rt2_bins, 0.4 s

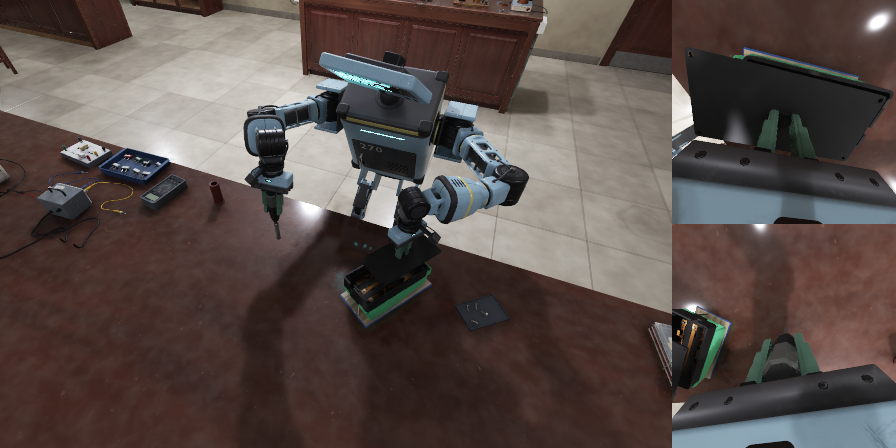R 651 -186 304, 20 2 -98, 10 -99 0, 29. L 555 202 181, 0 0 -100, 83 -55 0, 17. Base. Camera 1268 261 1009, -65 -26 -72, -38 92 1

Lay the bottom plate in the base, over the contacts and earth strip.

0 128 128 128 128 128 128 211 158 109 118 128 127 130 255 128 128 128
